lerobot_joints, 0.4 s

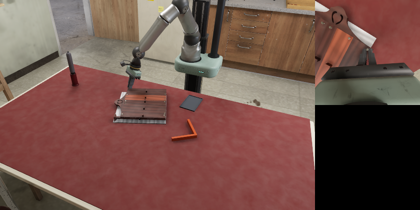R joints -1 39 -33 110 46 22 -30, 544 -245 813, 27 -19 -94, -55 -83 1, 6. Torso joints 453. Base. Camera 1688 443 1616, -75 -32 -58, -40 92 0
{"j1.pos": -1.1, "j2.pos": 39.1, "j3.pos": -32.9, "j4.pos": 109.9, "j5.pos": 46.4, "j6.pos": 22.0, "j7.pos": -30.0, "grip.pos": 6, "t1.pos": 452.8, "forward.pos": 0.0, "left.pos": 0.0, "turn_left.pos": 0.0}

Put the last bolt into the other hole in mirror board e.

{"j1.pos": -0.8, "j2.pos": 39.5, "j3.pos": -32.6, "j4.pos": 109.5, "j5.pos": 46.5, "j6.pos": 22.6, "j7.pos": -29.9, "grip.pos": 0, "t1.pos": 452.7, "forward.pos": 0.0, "left.pos": -0.1, "turn_left.pos": 0.0}
